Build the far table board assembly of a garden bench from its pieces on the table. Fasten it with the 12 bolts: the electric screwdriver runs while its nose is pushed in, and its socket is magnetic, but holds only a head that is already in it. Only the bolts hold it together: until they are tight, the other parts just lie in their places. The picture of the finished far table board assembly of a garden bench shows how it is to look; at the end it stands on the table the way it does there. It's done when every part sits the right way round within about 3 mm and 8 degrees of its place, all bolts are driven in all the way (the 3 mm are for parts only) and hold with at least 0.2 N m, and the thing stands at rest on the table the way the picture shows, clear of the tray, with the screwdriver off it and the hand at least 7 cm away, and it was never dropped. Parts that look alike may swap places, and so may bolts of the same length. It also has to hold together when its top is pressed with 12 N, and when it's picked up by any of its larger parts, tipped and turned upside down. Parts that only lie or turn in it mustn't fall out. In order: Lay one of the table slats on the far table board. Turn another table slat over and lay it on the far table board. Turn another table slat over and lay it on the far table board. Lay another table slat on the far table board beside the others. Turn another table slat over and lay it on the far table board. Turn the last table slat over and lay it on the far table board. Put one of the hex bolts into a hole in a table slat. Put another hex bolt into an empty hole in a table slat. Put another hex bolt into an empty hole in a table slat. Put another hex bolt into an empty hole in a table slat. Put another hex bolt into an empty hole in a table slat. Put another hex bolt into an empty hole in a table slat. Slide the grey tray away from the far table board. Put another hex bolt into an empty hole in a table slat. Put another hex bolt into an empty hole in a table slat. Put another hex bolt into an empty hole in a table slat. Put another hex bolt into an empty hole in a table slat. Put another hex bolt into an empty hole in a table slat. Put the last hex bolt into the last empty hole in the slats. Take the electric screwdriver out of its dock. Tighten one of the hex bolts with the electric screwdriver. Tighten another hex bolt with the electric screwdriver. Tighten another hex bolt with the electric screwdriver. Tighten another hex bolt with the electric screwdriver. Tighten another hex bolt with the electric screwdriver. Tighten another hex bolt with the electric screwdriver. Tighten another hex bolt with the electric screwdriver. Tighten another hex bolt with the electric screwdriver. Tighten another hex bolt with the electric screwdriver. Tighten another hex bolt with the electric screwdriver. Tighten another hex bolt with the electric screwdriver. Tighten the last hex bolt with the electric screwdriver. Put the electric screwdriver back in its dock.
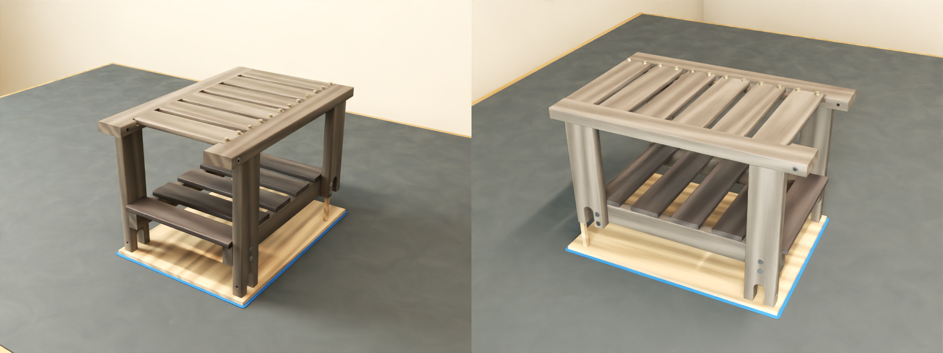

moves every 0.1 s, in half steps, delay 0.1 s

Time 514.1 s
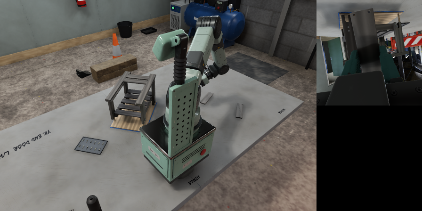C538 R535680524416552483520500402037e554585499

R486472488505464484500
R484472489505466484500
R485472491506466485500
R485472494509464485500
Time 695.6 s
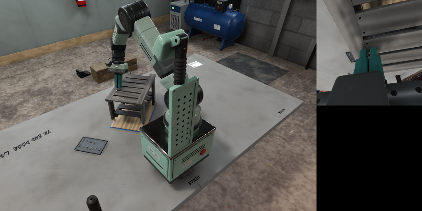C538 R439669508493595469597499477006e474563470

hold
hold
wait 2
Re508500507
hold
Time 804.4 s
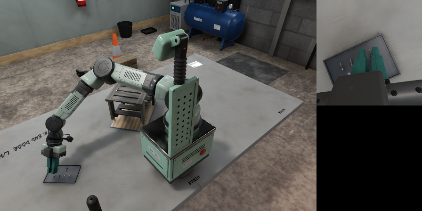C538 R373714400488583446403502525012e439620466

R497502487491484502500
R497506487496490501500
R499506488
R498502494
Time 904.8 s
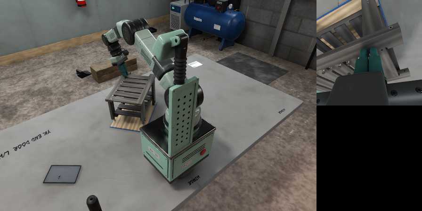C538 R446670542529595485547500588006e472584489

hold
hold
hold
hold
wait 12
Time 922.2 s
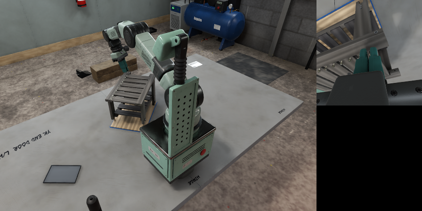C538 R446667548528595485547500588006e473589492

R508508497
R506508498
R502508499
R500508500
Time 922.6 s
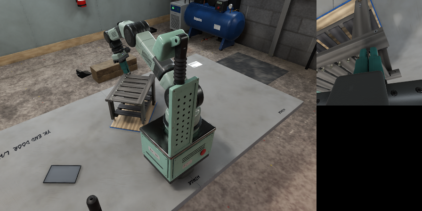C538 R447668548528595485547500588006e473588492

R500506500
R500504500
hold
hold
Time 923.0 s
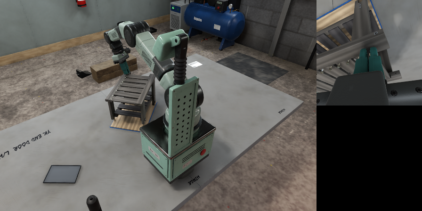C538 R447670548528595485547500588006e473589492

hold
hold
hold
hold
hold
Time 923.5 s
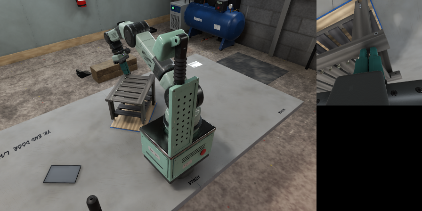C538 R447670548528595485547500588006e473589492

hold
hold
hold
hold
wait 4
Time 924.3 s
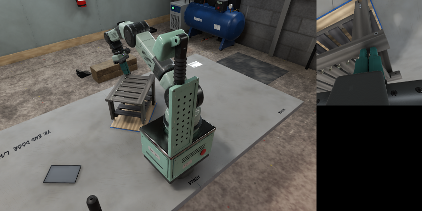C538 R447670548528595485547500588006e473589492

hold
hold
hold
hold
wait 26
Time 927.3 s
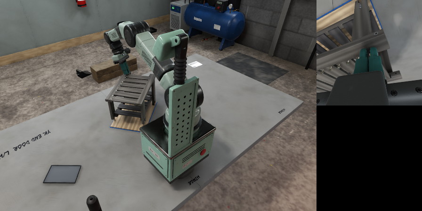C538 R447670548528595485547500588006e473589492

hold
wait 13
R500500500500500500514
R500500500500500500505
hold
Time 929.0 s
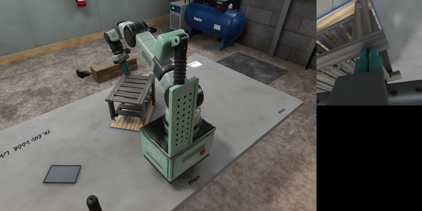C538 R447670548528595485547500588006e473589492

hold
R500494500
R500482500
R501470492501500502500
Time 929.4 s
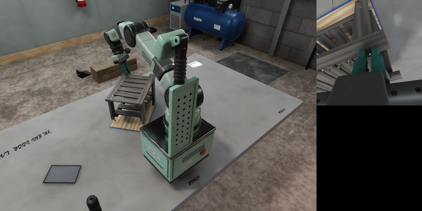C538 R447669548528595485547500588011e473588492

R503464475502498506500
R504466456506494511500
R506476439510490520500
R506486429512486529500
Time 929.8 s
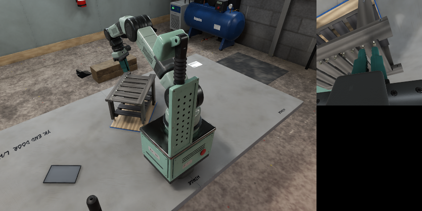C538 R448663543525596487545500589011e476578488

R508494425513486533500
R508500425513486533500
R507502424513484533500
R505504425513484533500
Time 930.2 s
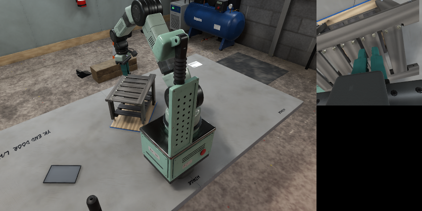C538 R449662528504600498536501593011e487558475

R505508428509486531500
R505512435506488528500
R509516443504490522500
R510520457504494515500
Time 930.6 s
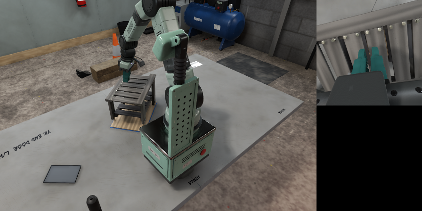C538 R450663513482598505526500597011e499549466

R506524472
R502520486
R499512496
hold
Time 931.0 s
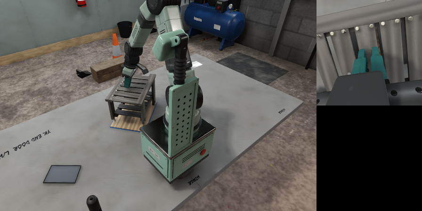C538 R451668507475597506523500597011e502548466

hold
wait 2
R500502500
R500506500498498501500
R499510498
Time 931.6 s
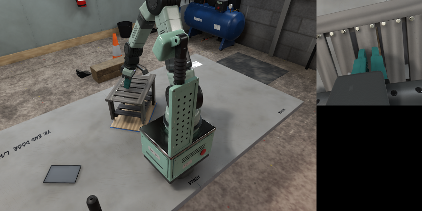C538 R451668507475597506523500597011e502548466

R500510500
R499508498
R500506500
R500504500
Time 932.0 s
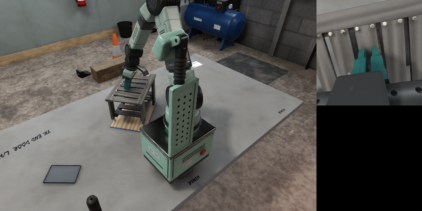C538 R451670507475597505522501597011e502549468

R500504500
R500500500
hold
hold
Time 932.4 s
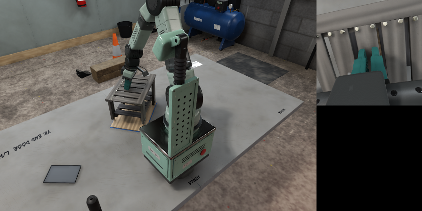C538 R451670507475597505522501597011e501549468

hold
hold
hold
hold
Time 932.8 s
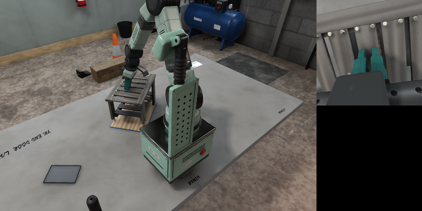C538 R451670507475597505522501597011e501549468

hold
hold
R500502500
R499502498
hold
R499502496
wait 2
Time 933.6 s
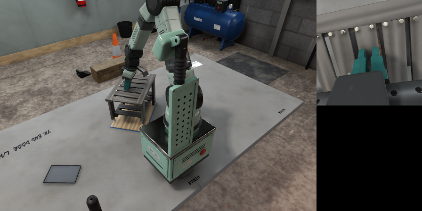C538 R451670506475597505522501597011e501549468

hold
hold
hold
hold
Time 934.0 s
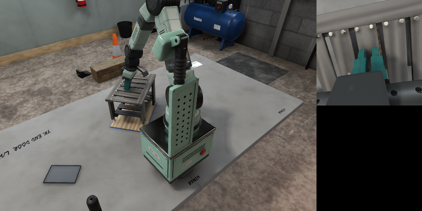C538 R451670506475597505522501597011e501549468

hold
hold
hold
hold
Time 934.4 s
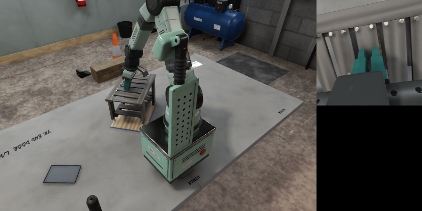C538 R451670506475597505522501597011e501549468

hold
hold
hold
hold
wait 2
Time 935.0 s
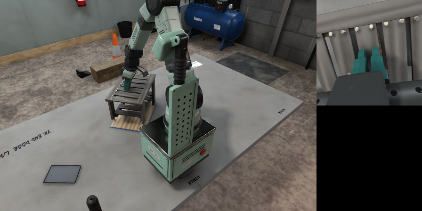C538 R451670506475597505522501597011e501549468

hold
hold
hold
hold
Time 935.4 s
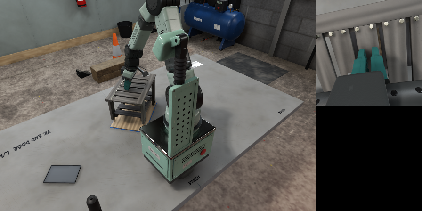C538 R451670506475597505522501597011e501549468

hold
hold
hold
hold
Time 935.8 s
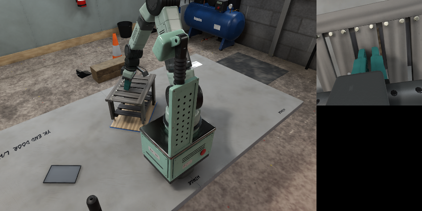C538 R451670506475597505522501597011e501549468

hold
hold
hold
hold
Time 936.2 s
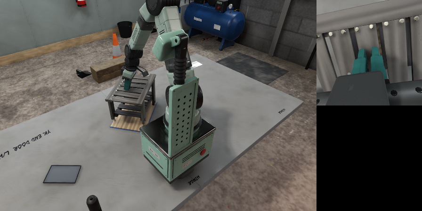C538 R451670506475597505522501597011e501549468

hold
hold
hold
hold
